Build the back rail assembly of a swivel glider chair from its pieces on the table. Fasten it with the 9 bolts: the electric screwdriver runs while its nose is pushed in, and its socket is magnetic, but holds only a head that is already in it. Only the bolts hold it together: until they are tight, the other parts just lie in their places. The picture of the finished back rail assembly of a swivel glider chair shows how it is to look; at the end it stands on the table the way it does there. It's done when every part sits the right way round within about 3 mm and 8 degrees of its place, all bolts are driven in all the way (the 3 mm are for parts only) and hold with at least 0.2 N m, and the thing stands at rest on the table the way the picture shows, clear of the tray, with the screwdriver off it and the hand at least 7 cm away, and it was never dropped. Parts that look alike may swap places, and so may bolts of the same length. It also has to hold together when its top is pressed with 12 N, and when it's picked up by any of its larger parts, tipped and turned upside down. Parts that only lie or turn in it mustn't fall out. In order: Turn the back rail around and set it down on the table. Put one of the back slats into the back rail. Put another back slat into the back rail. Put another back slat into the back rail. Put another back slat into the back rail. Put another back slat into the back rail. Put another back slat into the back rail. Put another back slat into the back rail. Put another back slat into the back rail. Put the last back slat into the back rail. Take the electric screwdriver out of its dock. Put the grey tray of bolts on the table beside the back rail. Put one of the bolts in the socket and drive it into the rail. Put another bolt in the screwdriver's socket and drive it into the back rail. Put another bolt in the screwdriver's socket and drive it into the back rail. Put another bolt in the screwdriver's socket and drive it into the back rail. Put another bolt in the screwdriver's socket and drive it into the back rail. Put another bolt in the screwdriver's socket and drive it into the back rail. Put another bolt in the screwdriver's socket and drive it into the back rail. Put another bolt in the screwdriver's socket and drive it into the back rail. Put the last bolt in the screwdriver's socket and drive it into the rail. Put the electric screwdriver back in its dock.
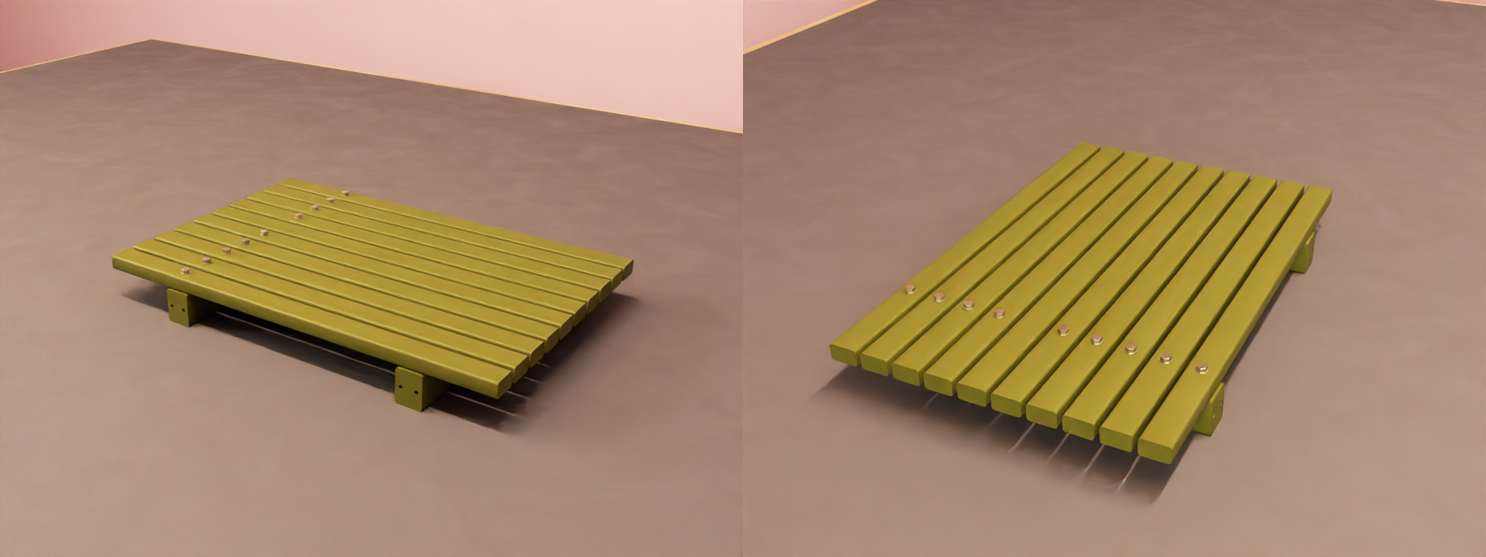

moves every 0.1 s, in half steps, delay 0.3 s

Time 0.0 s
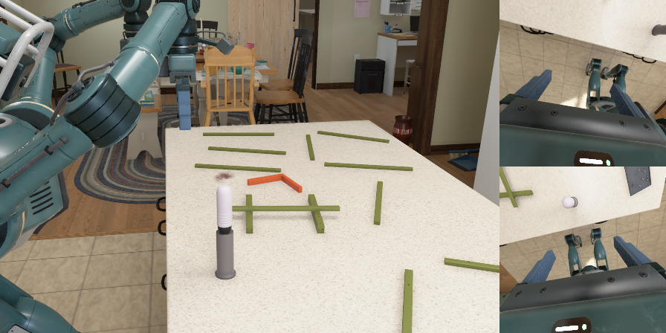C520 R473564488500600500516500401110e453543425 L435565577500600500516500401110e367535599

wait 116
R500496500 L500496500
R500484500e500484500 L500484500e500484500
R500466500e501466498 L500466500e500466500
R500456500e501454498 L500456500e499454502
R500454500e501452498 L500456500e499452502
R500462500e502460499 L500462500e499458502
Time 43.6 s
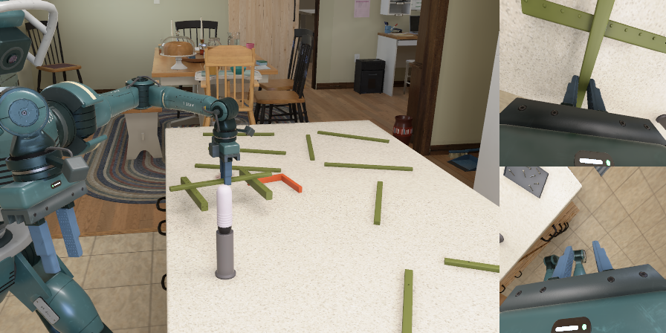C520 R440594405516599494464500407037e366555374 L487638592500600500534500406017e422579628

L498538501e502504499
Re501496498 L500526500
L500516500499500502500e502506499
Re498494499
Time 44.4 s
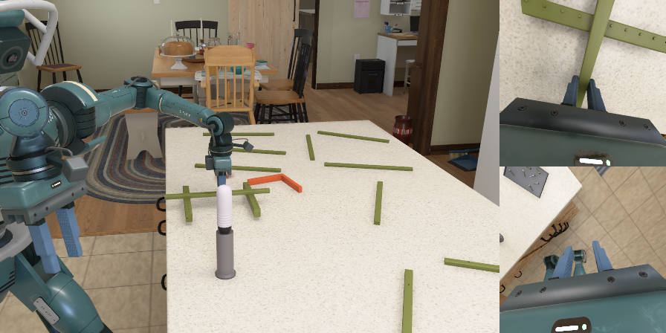C520 R440593405516599494465500407037e366555374 L485648593500600500516500401017e419579629

hold
L500500500
L500506500
L500510500
L500508500
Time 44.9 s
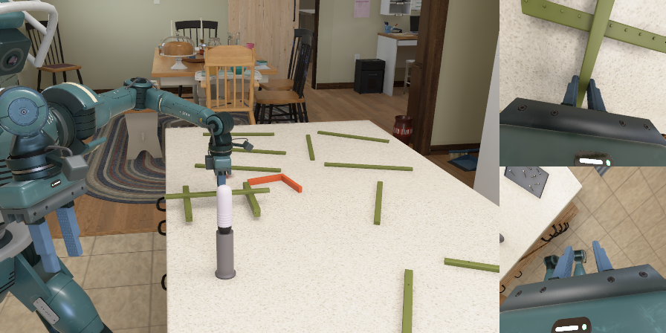C520 R440594405516599494464500407037e367555374 L484648593500600500517500401017e419580629

L500506500
L500506500500502500500
L501504498
L500504500
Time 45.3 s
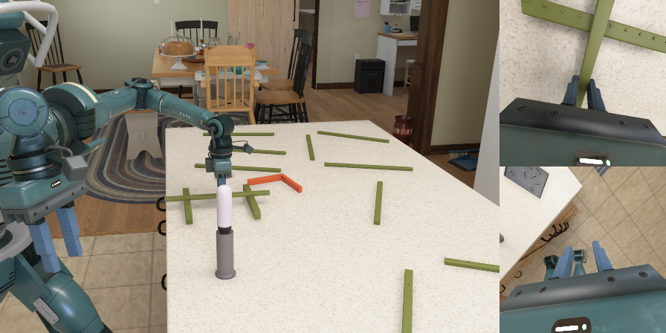C520 R440594405516599494464500407037e367555374 L484651593500600500517500401017e420580629

L500498500500500500500
hold
hold
hold
hold
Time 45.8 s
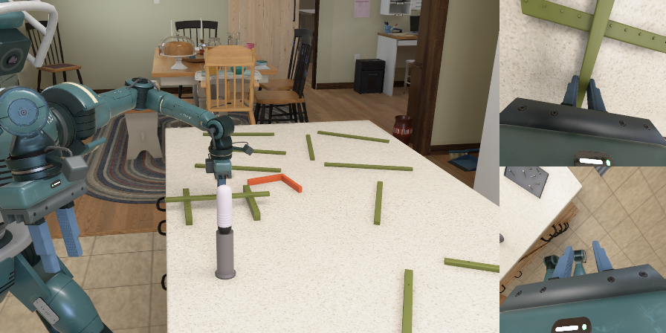C520 R440594405516599494464500407037e366555374 L484651593500600500516500401017e420580629

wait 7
L500500500500500500519
hold
hold
hold
hold
L498492499
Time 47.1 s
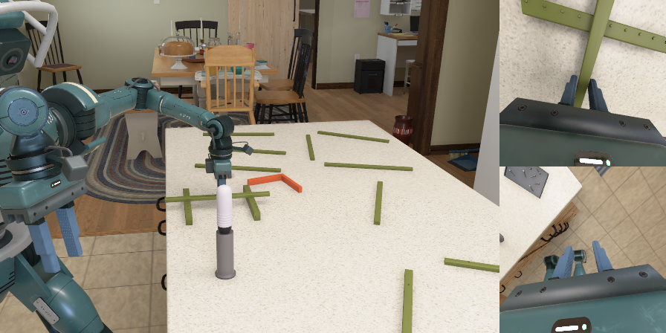C520 R440594405516599494464500407037e367555374 L484651593500600500516500401027e420580629

L499480498
L501462496
L500448494500502500500
L502440478499506498500
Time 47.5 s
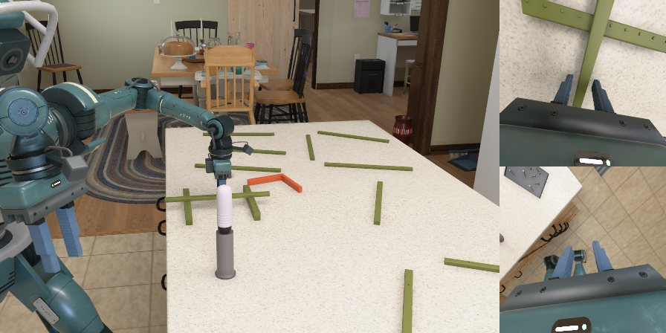C520 R440594405516599494464500407037e367555374 L484650593500600500516500401036e420580629

L503440457499510498500
L504440437499516496500
L506440423500518494500
L504442416498520493500
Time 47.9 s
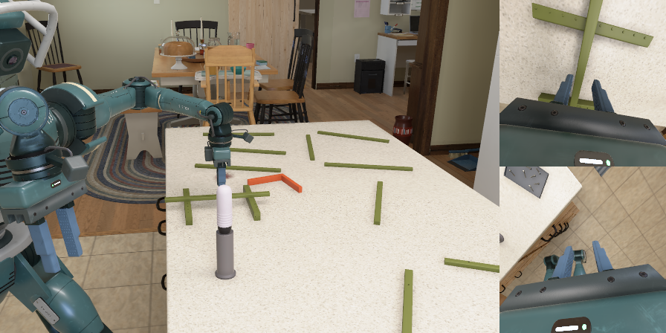C520 R440594405516599494464500407037e367555374 L485640591501600499514499401036e419580629

L502444414497520495500
L506442415497520495500
L507442417500520494500
L507442419500518494500
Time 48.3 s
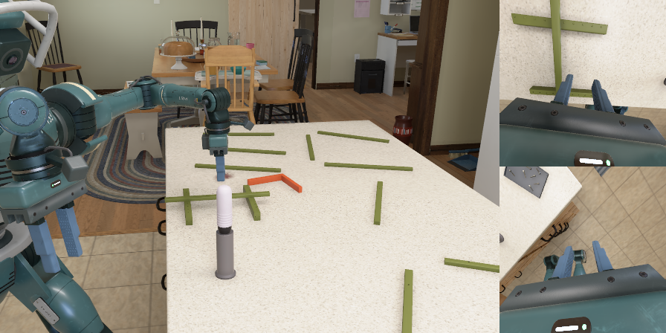C520 R440594405516599494464500407037e367555374 L485626575505600498500498400036e427579626

L505444419500518494500e559476458
L505442417500520494500
L504440414498520493500
L505444419500518494500
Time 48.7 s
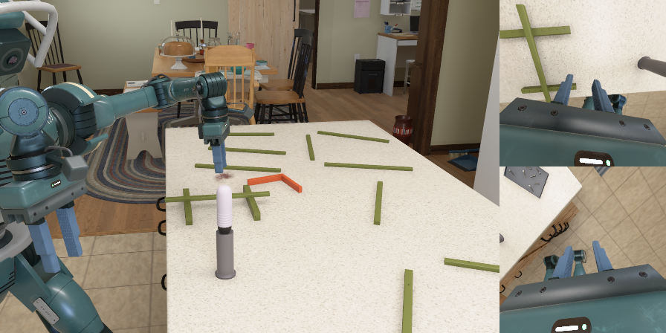C520 R440594405516599494464500407037e367555374 L487613556509600497485498401036e441577618

L505448427500516494500
L502462445499514496500
L501474463499510496500
L500486484
